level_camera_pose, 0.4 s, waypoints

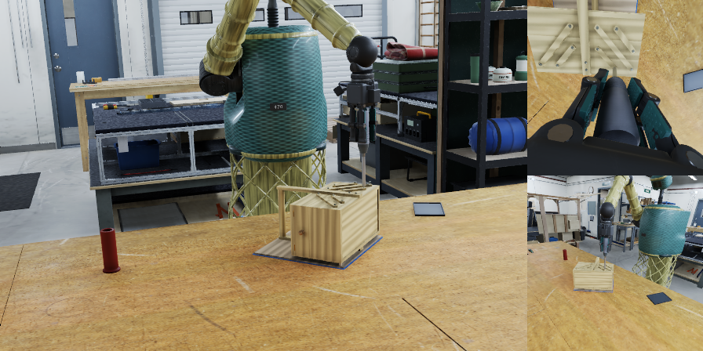R 266 307 1784, 0 100 0, 70 0 71, 31. Base. Camera 626, -1 22 97, 100 5 0
R567577696500600500570500571031 B500500500

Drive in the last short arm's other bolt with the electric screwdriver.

R567578696500600500570500571023
